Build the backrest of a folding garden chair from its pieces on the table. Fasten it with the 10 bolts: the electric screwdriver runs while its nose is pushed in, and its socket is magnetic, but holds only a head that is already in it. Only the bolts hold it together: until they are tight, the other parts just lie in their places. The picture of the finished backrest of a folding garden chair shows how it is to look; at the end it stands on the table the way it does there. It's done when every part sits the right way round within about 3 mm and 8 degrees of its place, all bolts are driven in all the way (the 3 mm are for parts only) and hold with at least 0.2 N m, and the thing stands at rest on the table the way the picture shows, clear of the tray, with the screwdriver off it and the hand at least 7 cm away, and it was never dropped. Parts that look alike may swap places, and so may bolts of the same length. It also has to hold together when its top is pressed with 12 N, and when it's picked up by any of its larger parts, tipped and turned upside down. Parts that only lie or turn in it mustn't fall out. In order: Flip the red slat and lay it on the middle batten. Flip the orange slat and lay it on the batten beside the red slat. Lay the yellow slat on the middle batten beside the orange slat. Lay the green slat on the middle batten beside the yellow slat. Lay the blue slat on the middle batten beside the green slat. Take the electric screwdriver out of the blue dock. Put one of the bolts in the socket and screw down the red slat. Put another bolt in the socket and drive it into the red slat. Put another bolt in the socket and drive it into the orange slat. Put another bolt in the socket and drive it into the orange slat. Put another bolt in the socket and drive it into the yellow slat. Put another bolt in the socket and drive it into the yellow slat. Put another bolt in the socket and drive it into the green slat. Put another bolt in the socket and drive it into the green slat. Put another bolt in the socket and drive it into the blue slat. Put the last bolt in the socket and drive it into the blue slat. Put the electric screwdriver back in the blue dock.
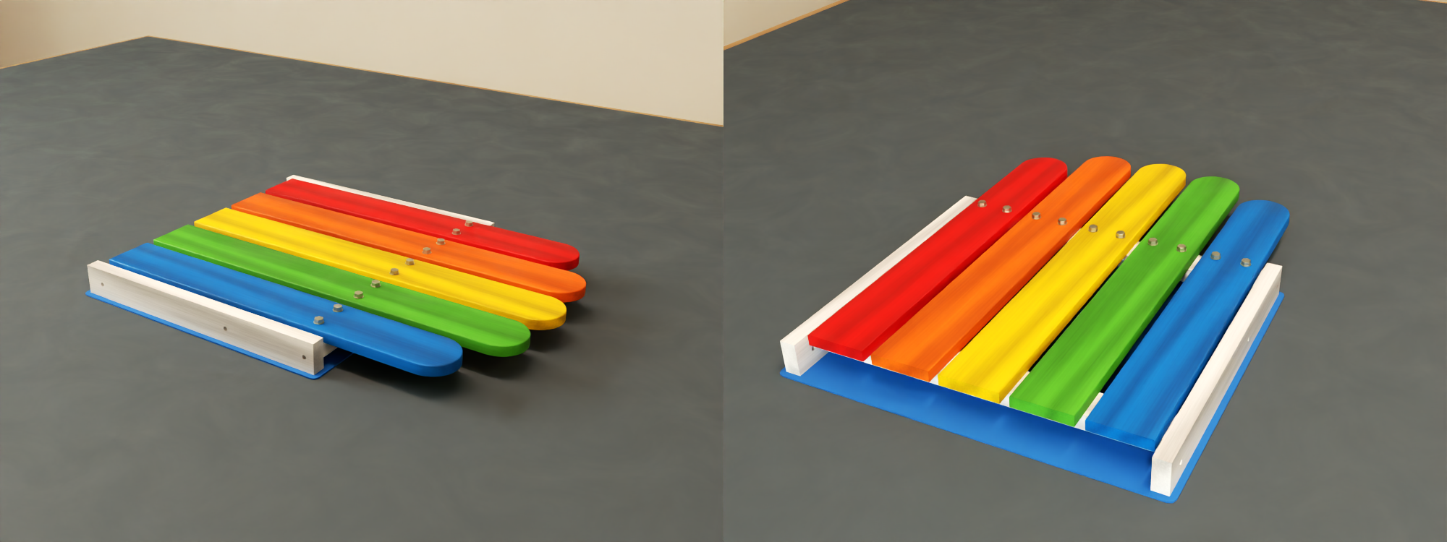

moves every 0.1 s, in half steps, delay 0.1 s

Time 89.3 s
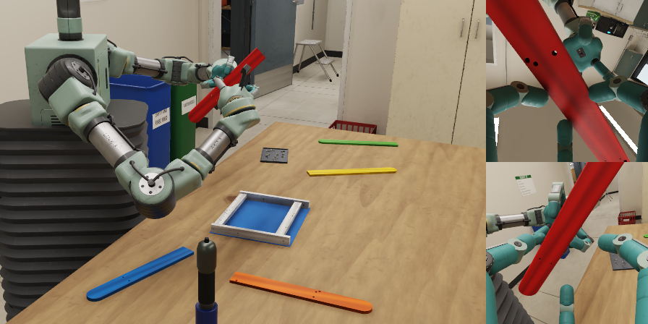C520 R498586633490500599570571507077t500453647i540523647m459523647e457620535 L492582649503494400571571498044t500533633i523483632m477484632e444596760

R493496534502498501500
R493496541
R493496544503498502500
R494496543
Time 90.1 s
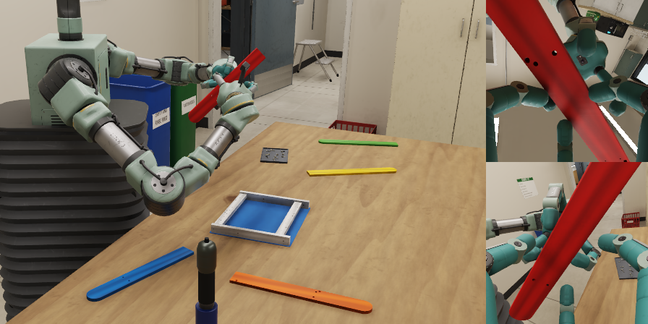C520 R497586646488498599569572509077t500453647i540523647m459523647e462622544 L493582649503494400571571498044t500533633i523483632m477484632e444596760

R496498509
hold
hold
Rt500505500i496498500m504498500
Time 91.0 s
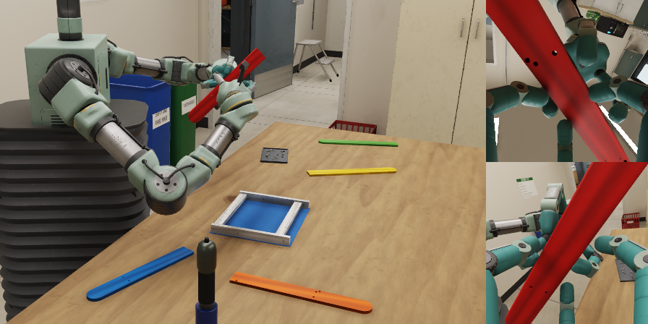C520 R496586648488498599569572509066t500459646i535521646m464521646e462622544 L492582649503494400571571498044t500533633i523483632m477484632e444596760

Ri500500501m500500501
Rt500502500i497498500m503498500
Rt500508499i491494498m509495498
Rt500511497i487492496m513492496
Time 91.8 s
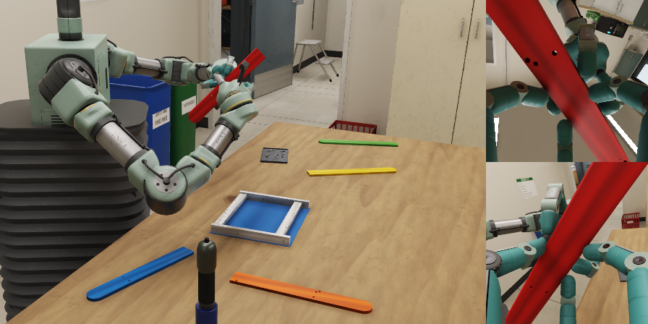C520 R496586648488498599569572509043t500465646i523515644m477515644e462622544 L493582649503494400571571498044t500533633i523483632m477484632e444596760

hold
Rt500511498
Rt500511497
Ri497495499
hold
Rm502495499
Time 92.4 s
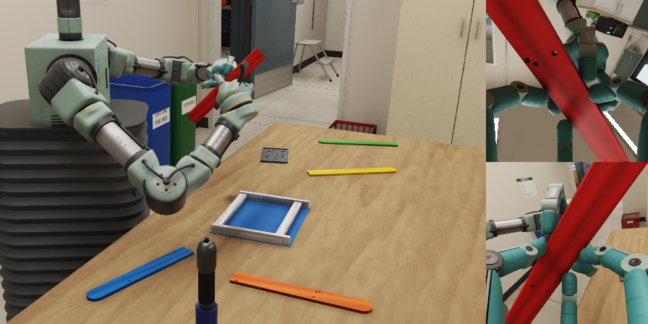C520 R496586648489498599569572509038t500466647i518514644m481514644e462622544 L493582649503494400571571498044t500532633i523483632m477484632e444596760

hold
Ri498494499
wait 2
Ri497495498
Lt500496500i500503500m500503500
Lt500499500i504501502m496501502
Lt500501501i506500503m494500503
Li506500502m494499502
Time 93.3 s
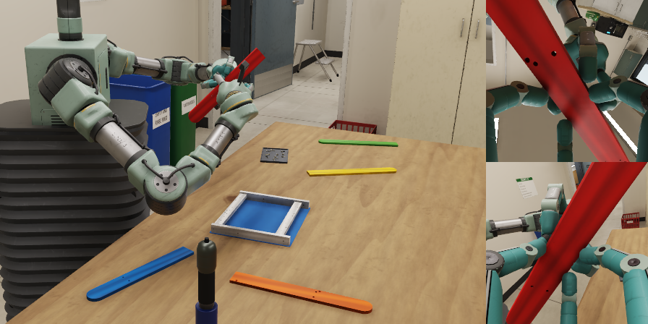C520 R496586648488498599569572509037t500466646i518514644m482514644e462622544 L493582649503494400571571498046t500533633i525483633m475484633e444596760

Rm502495499 Li505499502m495499502
Lt500501503i505498503m495498503
L496498502t500502503i505498503m498499502
L497496505t500502503i503498503m498498503
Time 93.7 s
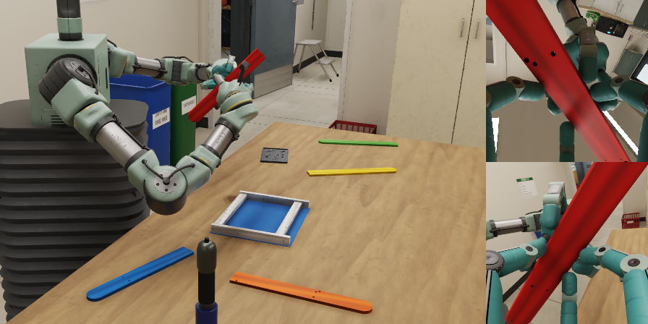C520 R496586648488498599569572509037t500466646i518514644m482514644e462622544 L493582649503494400571571498056t500535635i531482637m469482636e444596760

L497498510t500504503i501499503m499499503
Rm503495498 L498498513t500501500i501499503m498499504
Ri499494498 L497498518t500501501i501499503m498499504
L497498522t500501503
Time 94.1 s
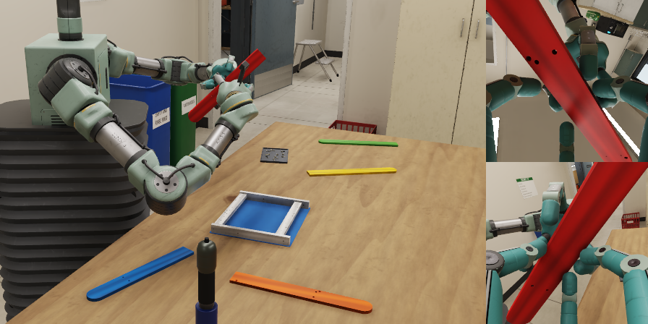C520 R496586648488498599569572509037t500467646i518515644m482515644e462622544 L492582651503494400571571498061t500538638i534480640m467481640e443596761

L497498525t500502504
Rm502494498 L497500525
hold
hold
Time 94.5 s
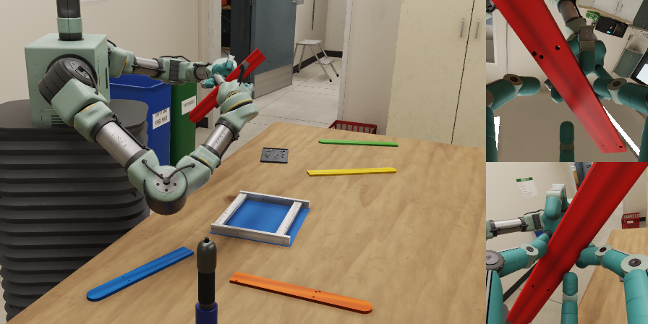C520 R496586648488498599569572509037t500467646i518515644m482515644e462622544 L492583655503494400571571498064t500540642i535480642m465480642e441596763

L497498500
hold
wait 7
L498498506
L499498519
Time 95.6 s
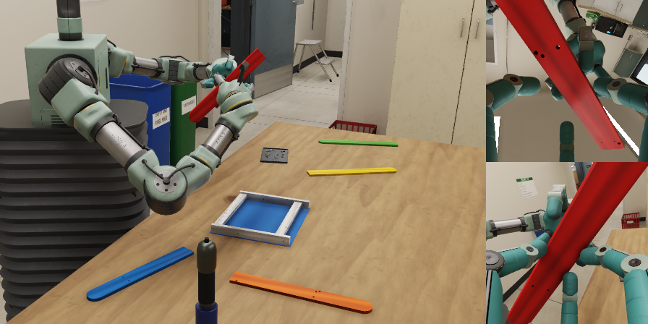C520 R496586648488498599569572509037t500467646i518515644m482515644e462622544 L492583656503494400571571498064t500540642i535480642m465480642e440596763

L497498539503500500500
L493500559504500501500
R497498500498500499500 L485498580512500504500
R496502499497500498500 L479494598521500505500
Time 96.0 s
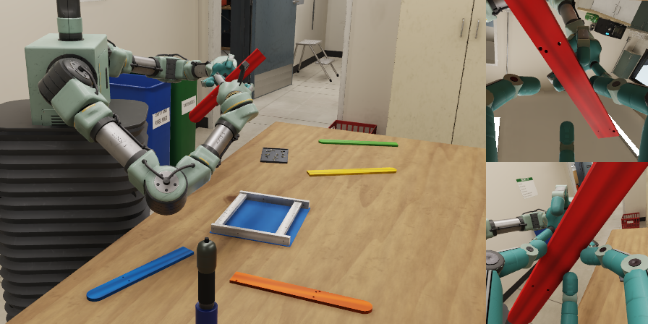C520 R496586648488499599569572509037t500467646i518515644m482515644e462622544 L491583665503496400570572500064t500540642i535480642m465480642e435594768

R493510495491498496500 L469486608533500509500
R493524490480498493500i498494499 L459480609545498512500
R488544482464498489500 L452478608554498514500
R485564477449498486500 L446478607560496516500
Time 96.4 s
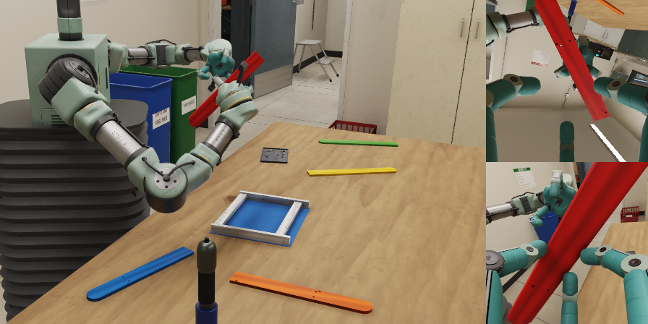C520 R495590647488510599572569502037t500467646i518515644m482515644e463618541 L485582685504521402565574518064t500540642i535480642m465480642e422580777

R480582473437498482500 L447484605563496515500
R478596472429496479500 L450488604564494516500
R476606471423494477500 L453494607564494516500
R479610471422492479500 L454498610563492515500
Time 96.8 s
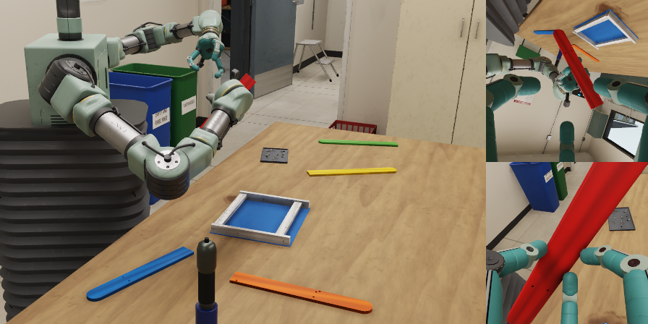C520 R492608642489550586580555478037t500467646i518515644m482515644e466605535 L476581705503556418557567548064t500540642i535480642m465480642e413568781

R479610471423490480500 L454504610564490514500
R479608471424490483500 L455508608562490512500
R479608471424490483500 L455514605563490511500
R483608473426488484500e548462566 L451520603562490510500
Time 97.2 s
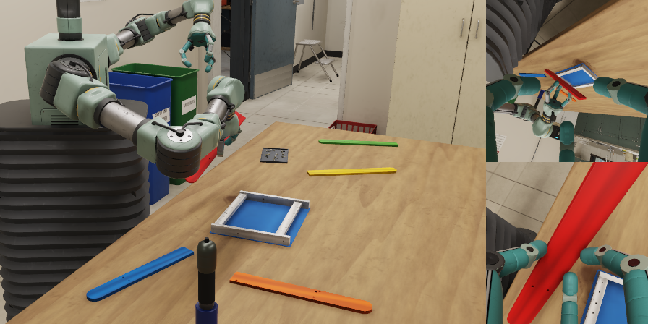C520 R489630636493585553587531462037t500467646i518515644m482515644e473595539 L468583726503583444548548574064t500540642i535480642m465480642e407563782

R486608475430488485500 L446526599562488510500
R486604478435488488500 L443528594560488509500
R487594481444492489500 L442530584557488506500
R488580486456494493500 L445526571551490504500
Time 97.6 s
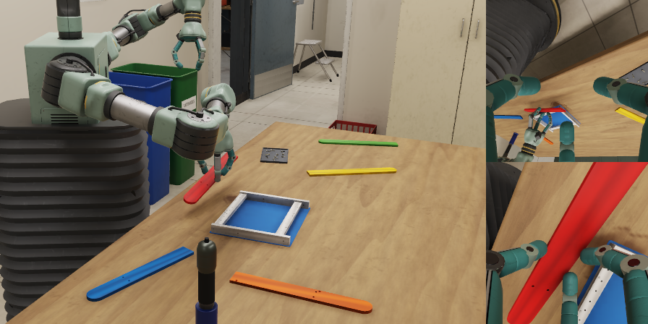C520 R487650631498599514591508460037t500467646i518515644m482515644e480591552 L459589744501597477539520590064t500540642i535480642m465480642e399561784

R491564491470494494500 L453522555542492503500
R493550493482496497500 L465516539532496503500
R495534494 L478510524520498502500
R496524495
